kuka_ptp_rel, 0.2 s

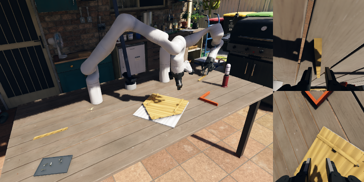R joints 42 48 11 64 -33 74 39, 468 129 168, -25 31 -92, 84 -41 -37, 29. L joints -52 70 58 83 -54 102 14, 211 696 41, 20 -61 -77, 95 31 0, 26. Camera 1196 -536 641, -80 39 -46, 47 88 -7

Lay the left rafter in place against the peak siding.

R: PTP_REL {A1 -1.75, A2 4.47, A3 -1.91, A4 -10.50, A5 -0.91, A6 6.21, A7 0.29}
